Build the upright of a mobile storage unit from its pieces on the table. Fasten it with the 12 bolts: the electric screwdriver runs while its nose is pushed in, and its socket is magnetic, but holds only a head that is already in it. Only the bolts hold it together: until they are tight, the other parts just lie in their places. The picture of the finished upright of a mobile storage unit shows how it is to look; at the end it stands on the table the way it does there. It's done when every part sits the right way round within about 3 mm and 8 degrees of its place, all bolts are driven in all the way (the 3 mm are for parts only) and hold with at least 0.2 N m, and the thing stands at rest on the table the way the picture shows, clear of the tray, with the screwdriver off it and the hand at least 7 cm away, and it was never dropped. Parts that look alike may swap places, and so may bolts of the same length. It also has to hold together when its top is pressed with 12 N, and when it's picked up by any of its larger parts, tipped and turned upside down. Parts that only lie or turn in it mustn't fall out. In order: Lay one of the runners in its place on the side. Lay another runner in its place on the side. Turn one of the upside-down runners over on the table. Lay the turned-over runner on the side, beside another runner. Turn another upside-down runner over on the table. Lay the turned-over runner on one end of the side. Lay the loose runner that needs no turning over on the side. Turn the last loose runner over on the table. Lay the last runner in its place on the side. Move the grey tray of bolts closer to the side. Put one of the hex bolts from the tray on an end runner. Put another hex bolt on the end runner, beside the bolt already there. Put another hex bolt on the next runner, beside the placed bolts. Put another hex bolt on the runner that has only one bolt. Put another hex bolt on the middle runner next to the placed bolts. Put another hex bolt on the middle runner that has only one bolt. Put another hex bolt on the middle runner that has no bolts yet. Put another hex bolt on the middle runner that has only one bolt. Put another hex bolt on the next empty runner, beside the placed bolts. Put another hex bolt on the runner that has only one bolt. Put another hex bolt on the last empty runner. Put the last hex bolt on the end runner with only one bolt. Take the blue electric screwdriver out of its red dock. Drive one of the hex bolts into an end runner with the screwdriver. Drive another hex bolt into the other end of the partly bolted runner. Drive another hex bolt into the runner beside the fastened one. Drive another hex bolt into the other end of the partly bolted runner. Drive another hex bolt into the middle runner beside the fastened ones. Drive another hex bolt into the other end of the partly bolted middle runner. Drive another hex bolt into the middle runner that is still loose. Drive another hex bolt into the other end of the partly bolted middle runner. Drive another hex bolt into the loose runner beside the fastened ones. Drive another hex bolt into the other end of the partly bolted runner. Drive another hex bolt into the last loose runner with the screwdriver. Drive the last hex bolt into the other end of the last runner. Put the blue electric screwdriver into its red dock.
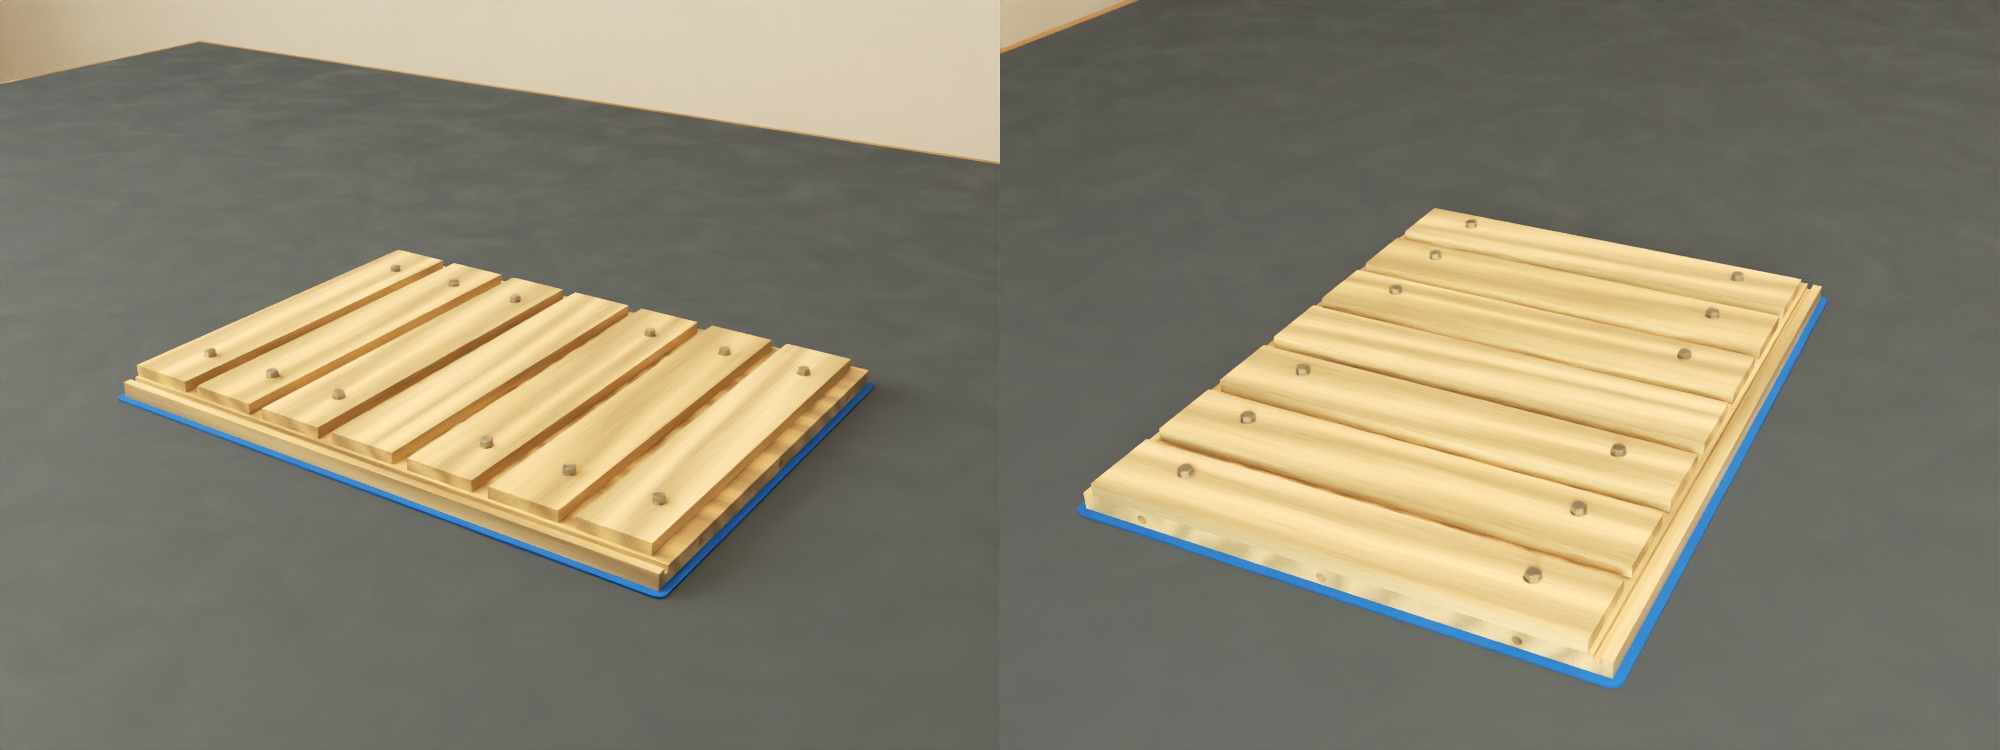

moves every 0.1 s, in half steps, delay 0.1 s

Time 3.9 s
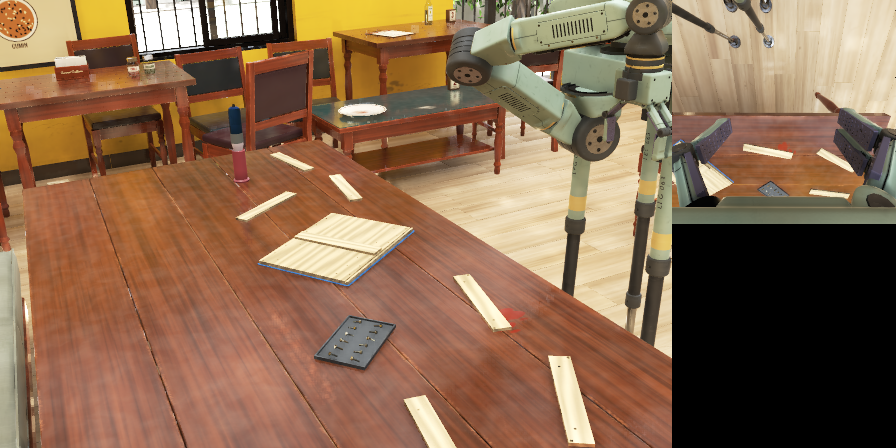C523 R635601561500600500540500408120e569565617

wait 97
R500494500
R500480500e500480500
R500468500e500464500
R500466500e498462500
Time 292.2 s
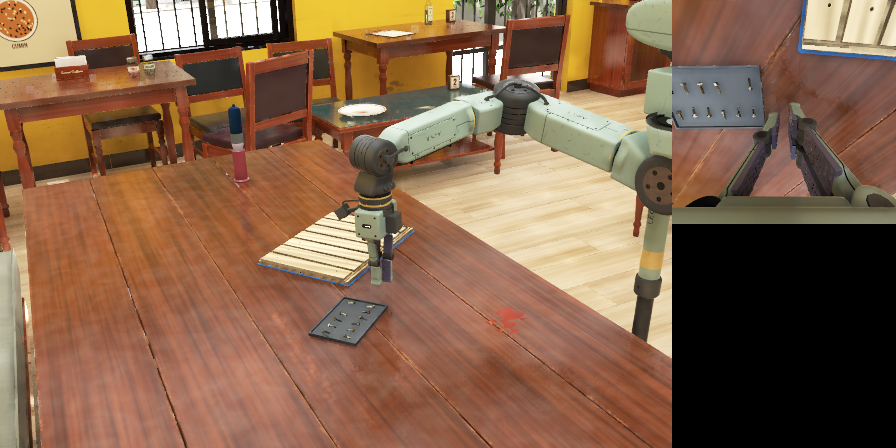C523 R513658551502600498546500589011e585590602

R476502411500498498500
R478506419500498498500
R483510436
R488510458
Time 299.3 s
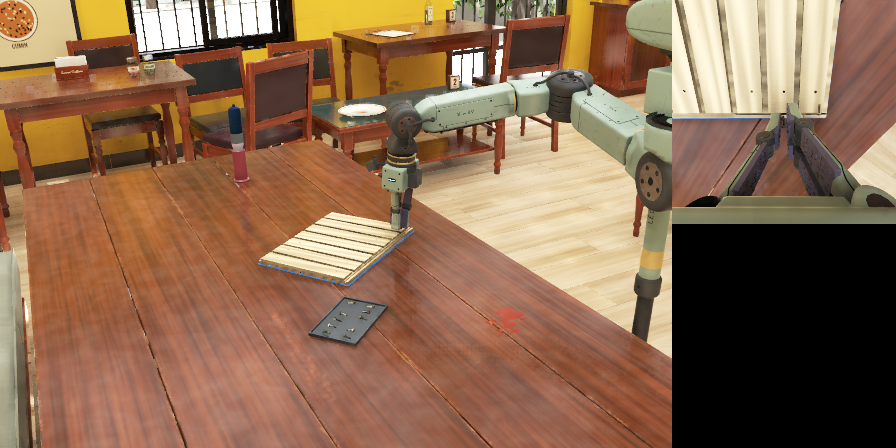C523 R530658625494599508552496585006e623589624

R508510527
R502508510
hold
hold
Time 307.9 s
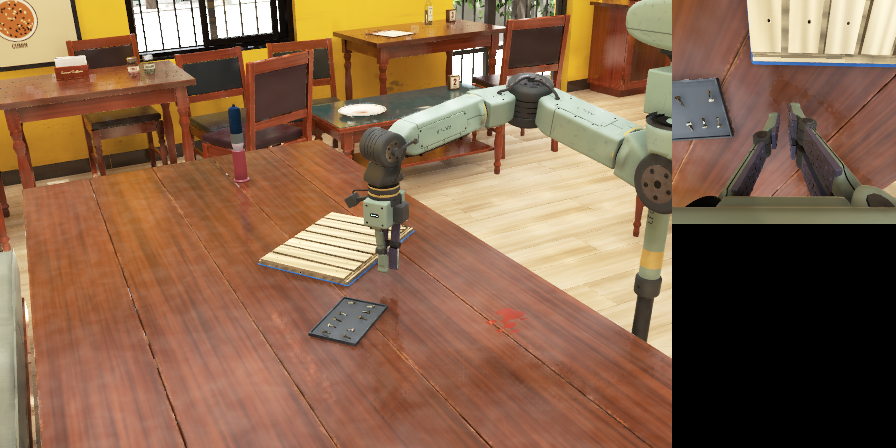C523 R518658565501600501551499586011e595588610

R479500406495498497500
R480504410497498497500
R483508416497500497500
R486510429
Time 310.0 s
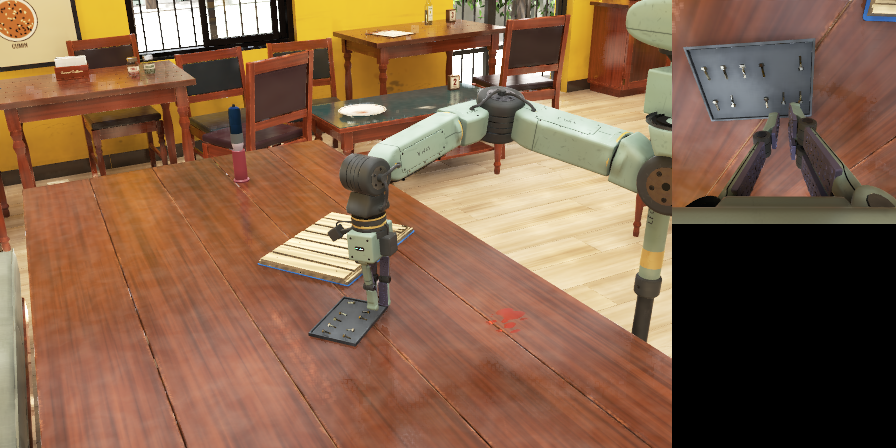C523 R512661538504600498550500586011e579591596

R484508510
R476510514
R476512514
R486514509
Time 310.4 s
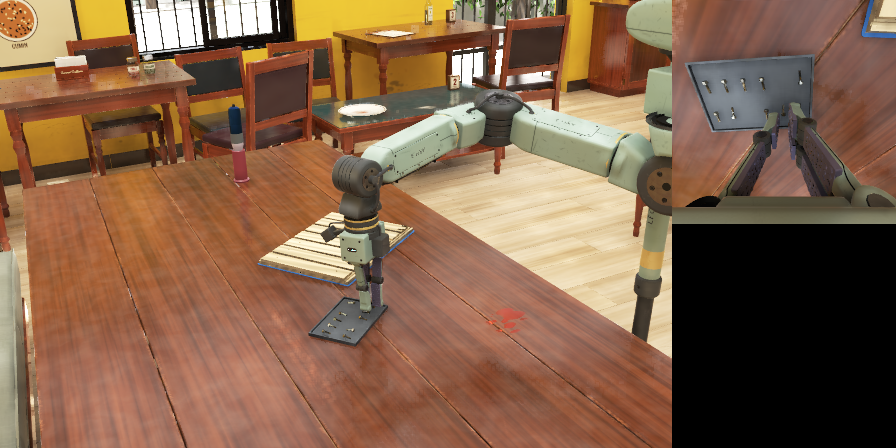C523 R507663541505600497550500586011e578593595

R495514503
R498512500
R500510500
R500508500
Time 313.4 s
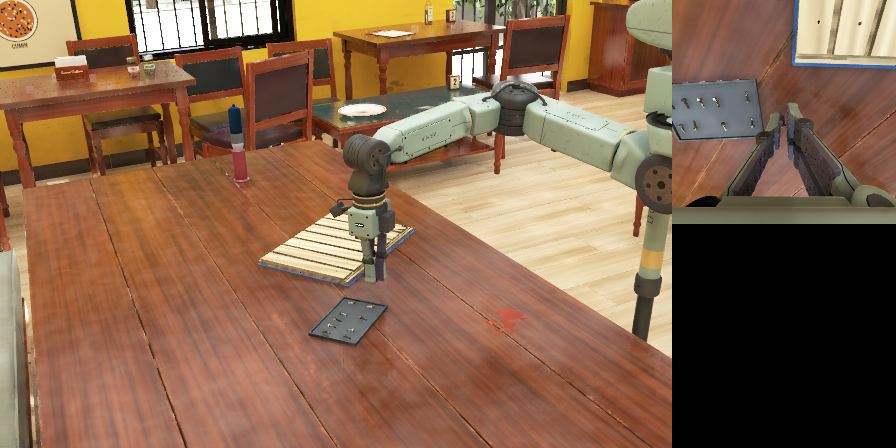C523 R513658565501600500551499586006e592589608

R526498597505500503500
R527500602505500503500
R526500599505500503500
R525498599505502503500
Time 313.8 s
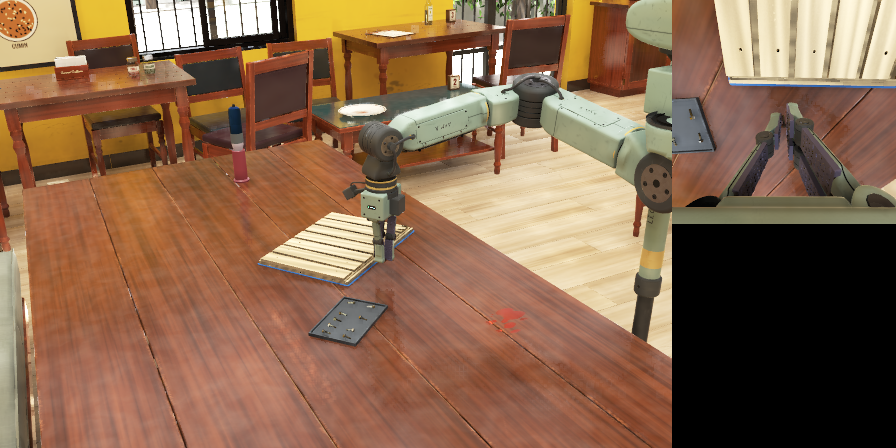C523 R519658587498600503551498586006e605588616

R525498599505502503500
R527500602505500503500
R527500601505500503500
R526498597505502503500
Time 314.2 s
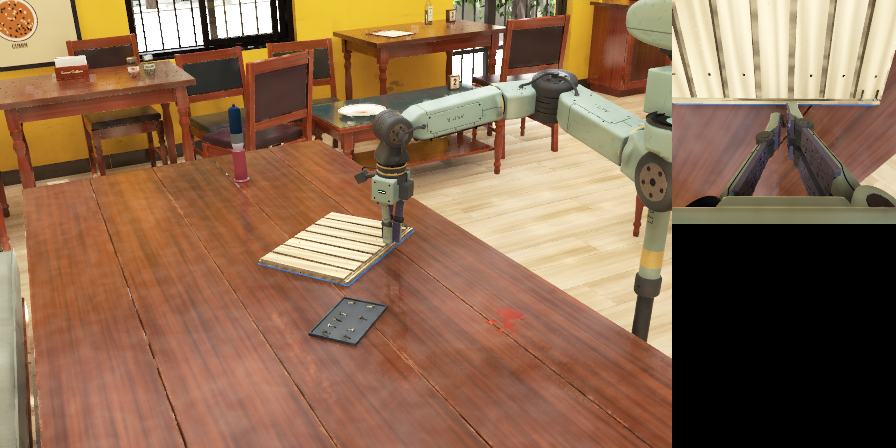C523 R525658609496600506552497586006e616588622

R522502587505502503500
R517508574
R511512547502500502500
R505510523
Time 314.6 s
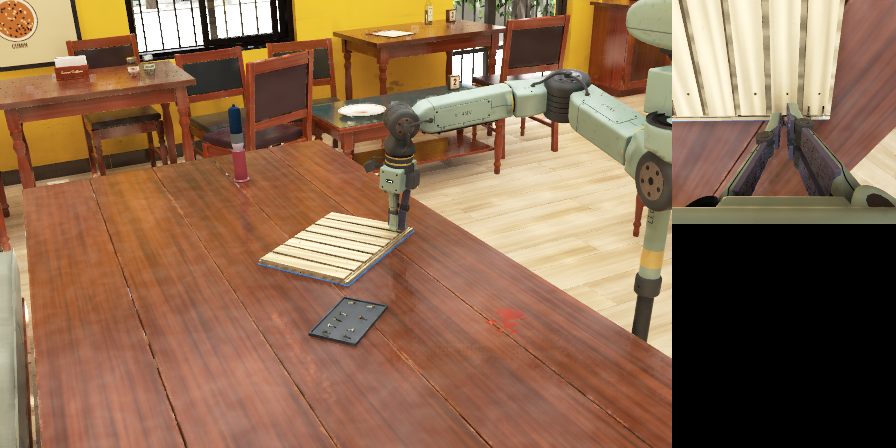C523 R529659624494599508552496585006e622590624

R502506508
R500502502
hold
hold
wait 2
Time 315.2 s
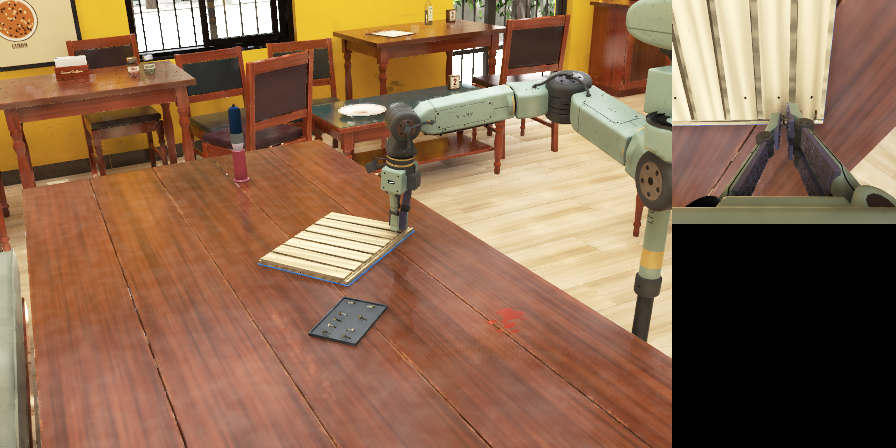C523 R529660625494599509552495585006e623590624

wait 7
R500502500
R502508500
R502512500
R500510502500500502500
R500508502
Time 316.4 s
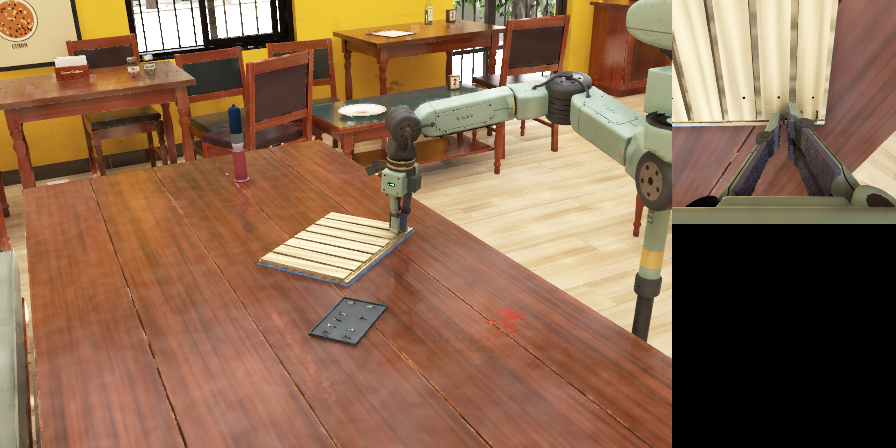C523 R529662625493599509552496585006e623591624

R500506502
R498504500
R498504500
hold
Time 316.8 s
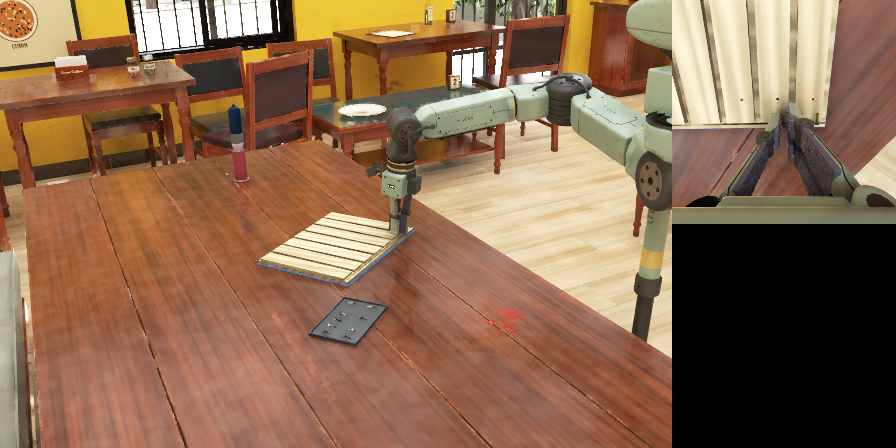C523 R529663626493599509552496585006e623591624

R498502500
hold
R496502501
hold
hold
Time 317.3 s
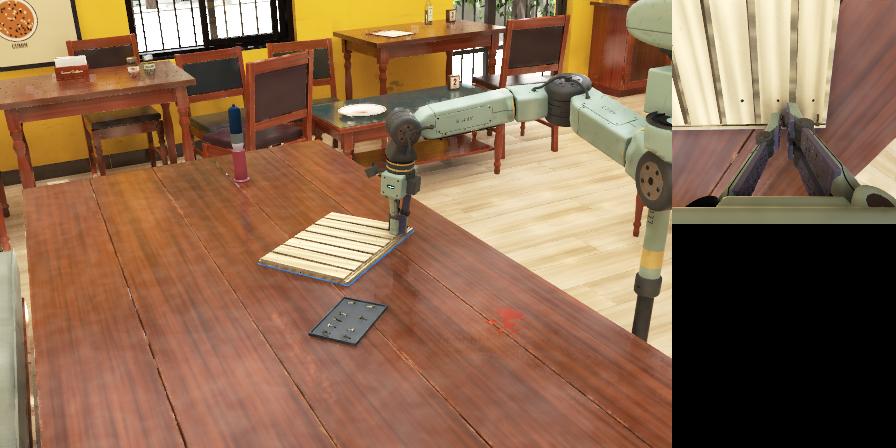C523 R528663626493599509552496585006e622592624

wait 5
R498502500500500500514
R498502500500500500505
hold
hold
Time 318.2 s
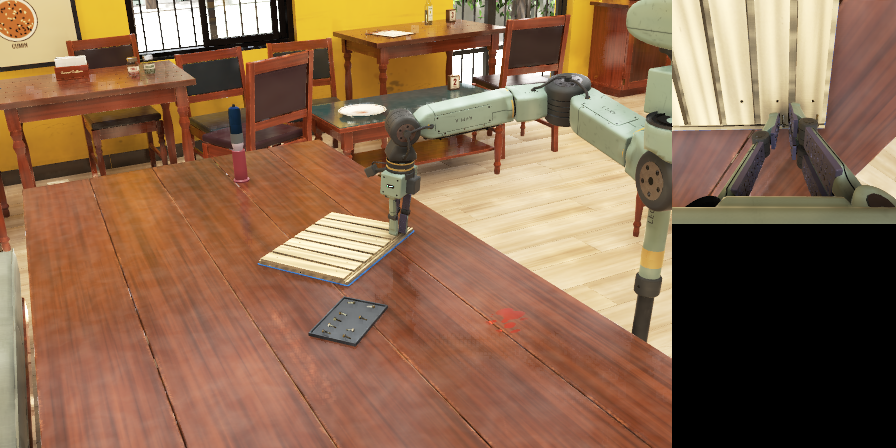C523 R528663626493599509552496585011e622592624

hold
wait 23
R500502500
R500500500
R500496500
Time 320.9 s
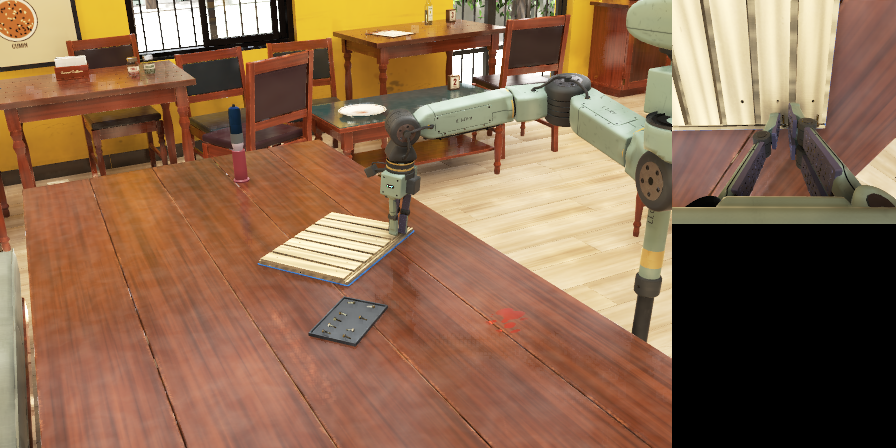C523 R528663626493599509552496585011e622592624

R497490497
R496486491
R493484477500500498500
R489484461
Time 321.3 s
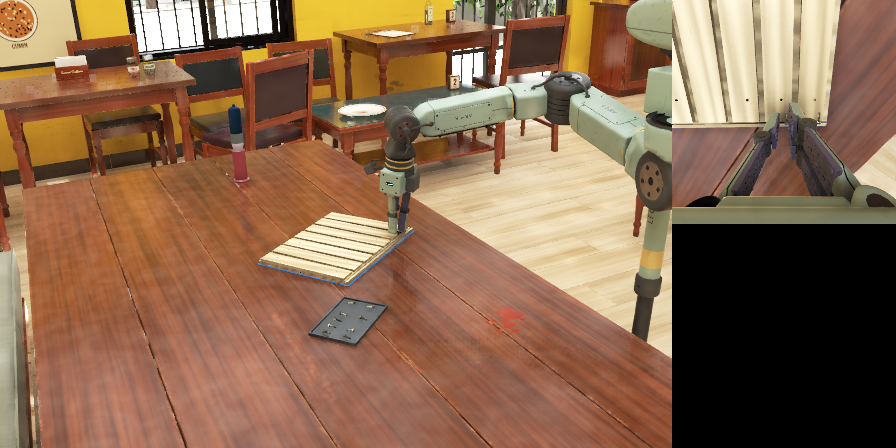C523 R528660624494599509552496585012e621590624

R484488438498498498500
R482492420497498497500
R479496408497498497500
R479500408497498497500
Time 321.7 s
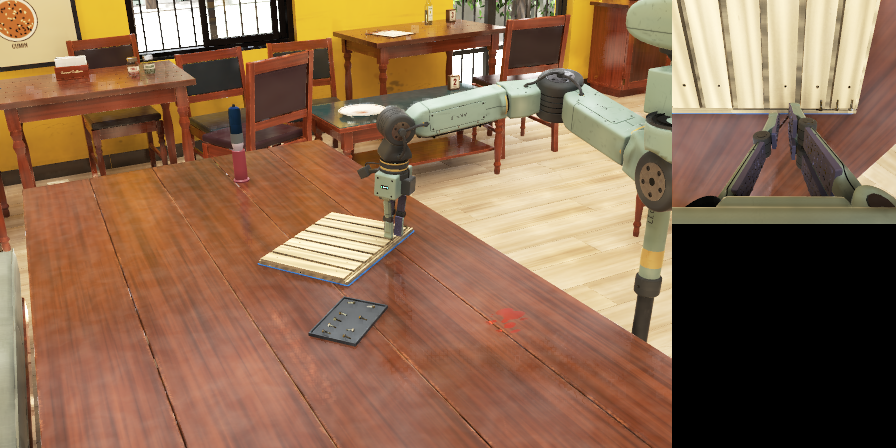C523 R524658607495600507551496586012e615588621

R481502408495498497500e459506483
R478500402495498497500
R478500402497498497500
R476500405498496498500
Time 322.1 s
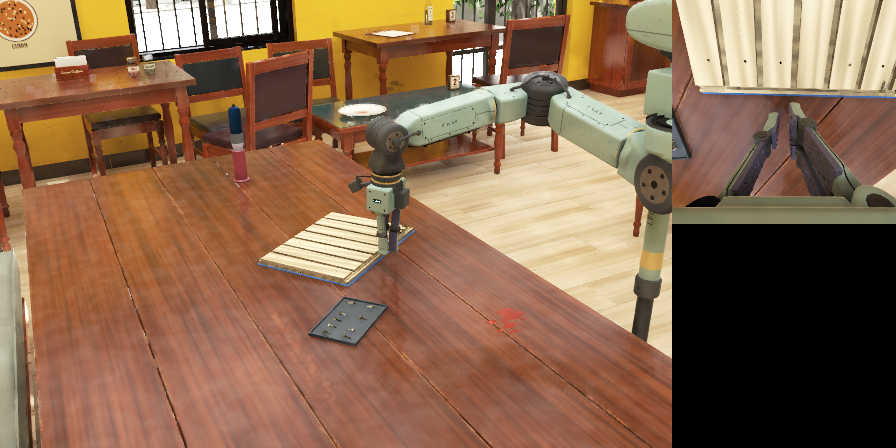C523 R519658586498600505550497587012e604588616

R479502406496496499500
R480500404495498497500
R478500404497498497500
R476500403497498497500
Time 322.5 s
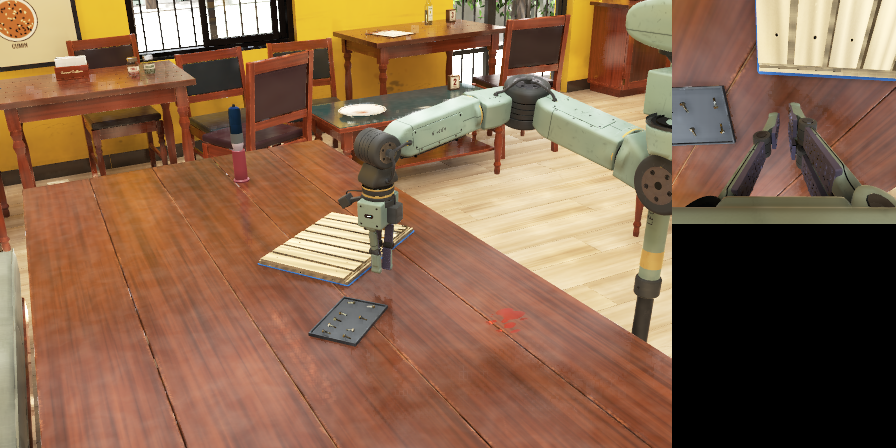C523 R514658565500600502548498588011e593588608

R477502407497498497500
R478500411495498497500
R477498409496498499500
R478496402496498499500
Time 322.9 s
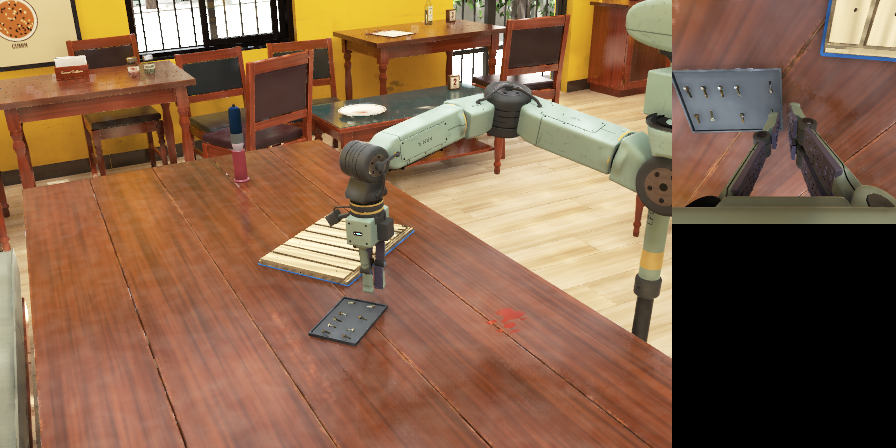C523 R509658545502600500547499588011e581589598

R481502408498498498500
R483506418498498498500
R487510433498498498500
R489510451498498498500
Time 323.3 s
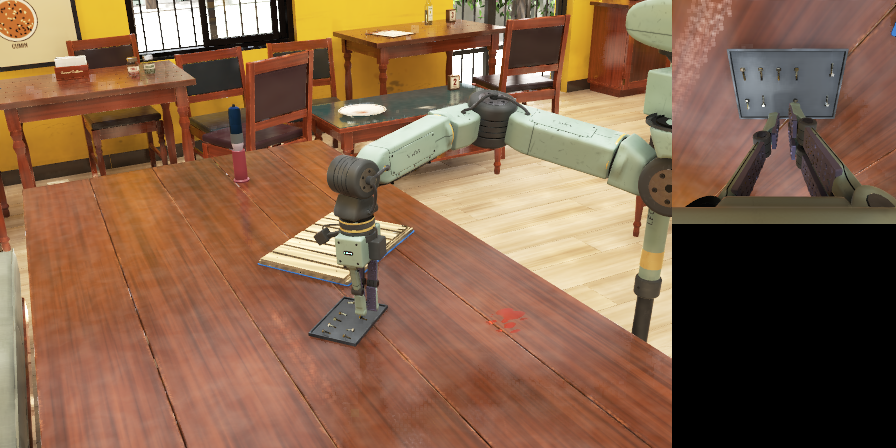C523 R505659527504600498545500589011e572591586

R493510471
R497510486
hold
hold
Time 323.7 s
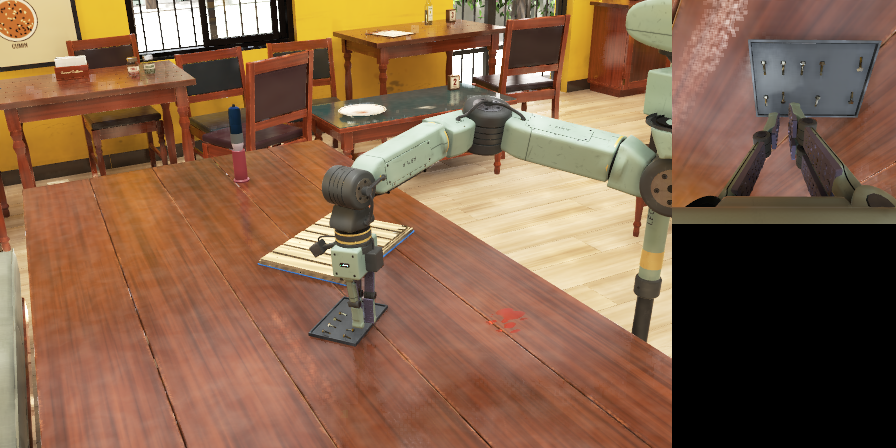C523 R505661523504600498545500589012e570592583

hold
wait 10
R496502501
R491504504
R483506508
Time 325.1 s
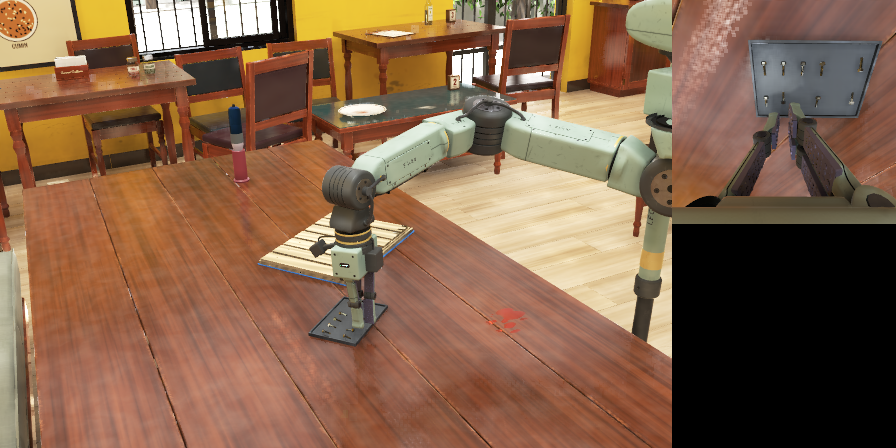C523 R504661523504600498545500589012e569593583

R476508512
R476512512
R485514505
R492512502
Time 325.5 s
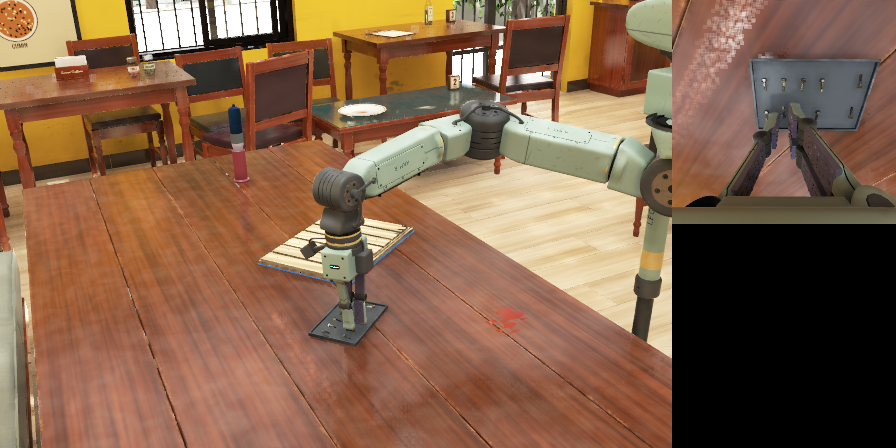C523 R499663525505600498545500589012e568595581

R497510503
R500510502
R502508500
R500504500
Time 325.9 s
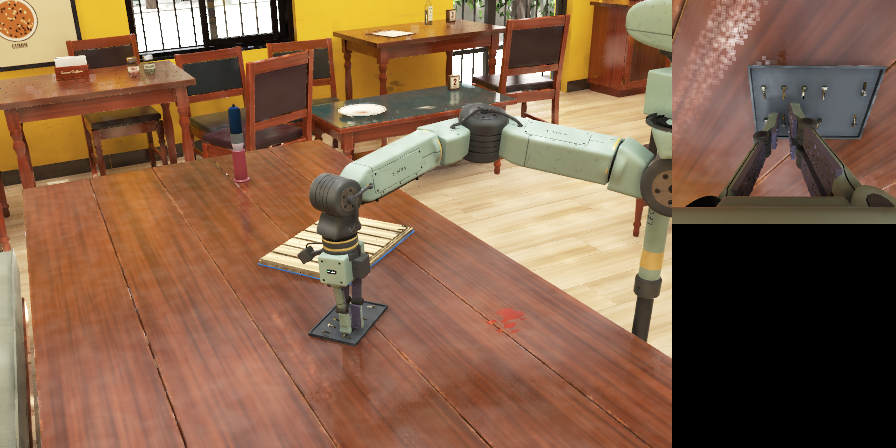C523 R499666525504600498545500589011e568596581

R500504500
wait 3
R500504500498500500489
hold
hold
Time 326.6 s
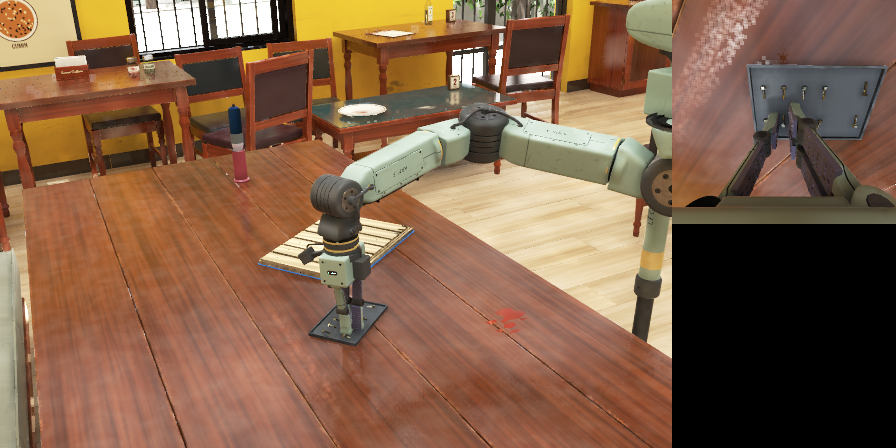C523 R499666525504600497545501589009e568596582

hold
hold
hold
hold
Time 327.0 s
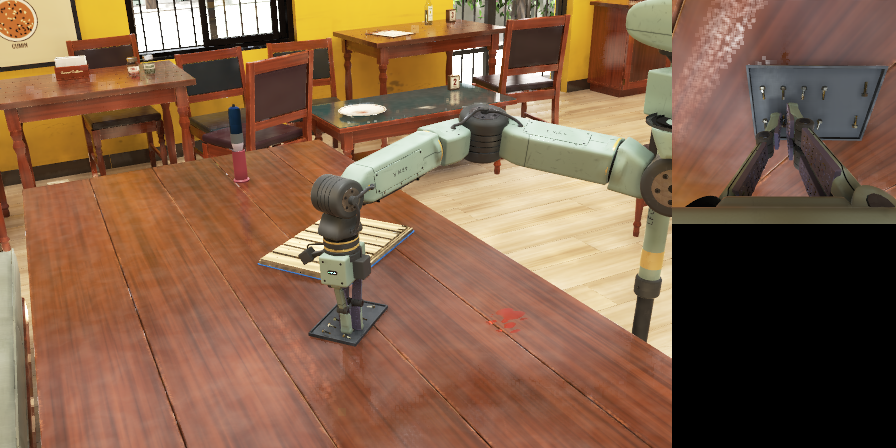C523 R499666525504600497545501589006e568596582

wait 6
R500500500
R500494500
R503482503
R504468509
R509468531502500500500
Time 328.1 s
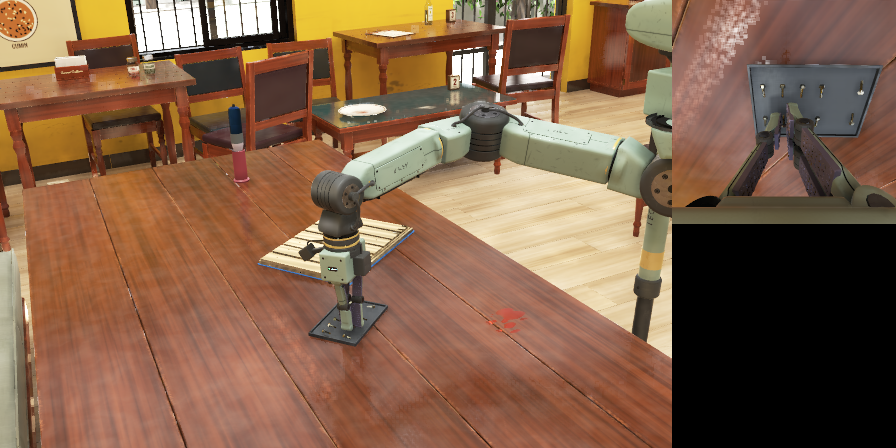C523 R499662526504600497545501589006e569594583

R517476556502502502500
R524486577502502502500
R527492590502502502500e545494562
R526494595502502502500
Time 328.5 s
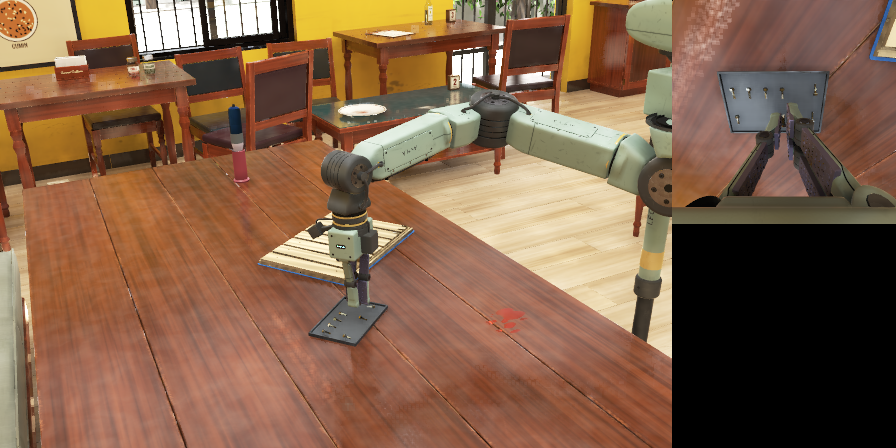C523 R503658539502600499546500589006e575591590

R525498601505504503500
R527500601505504503500
R528500598505502503500
R529500600
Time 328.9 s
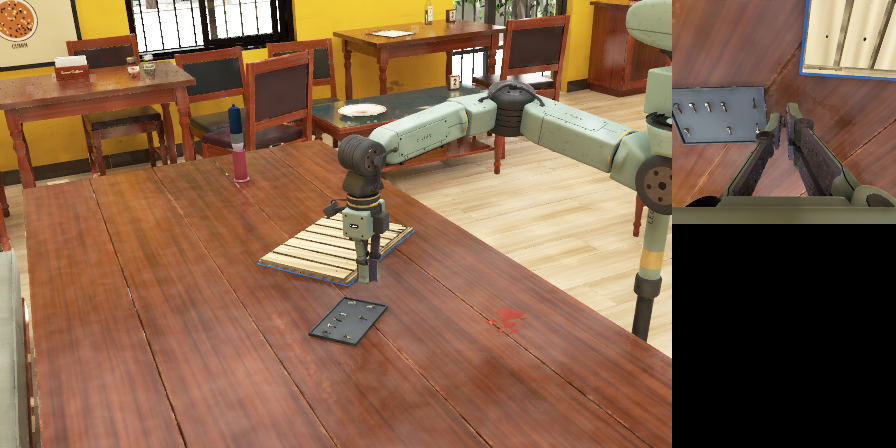C523 R510658564499600502548499588006e590589606

R529500602502502502500
R529500602505504503500
R530500598505504503500
R528500596505502503500
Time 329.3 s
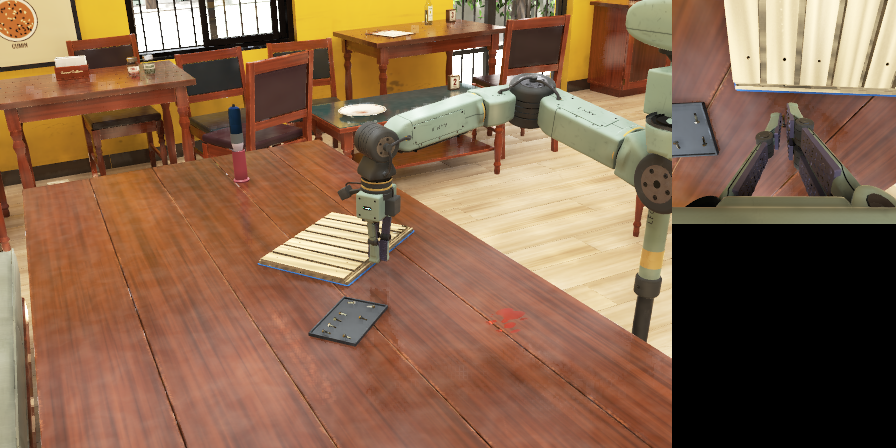C523 R517658586497600504550498587006e603588615

R527500601505502503500
R529498602503502503500
R530498604503504503500
R525502593505504503500
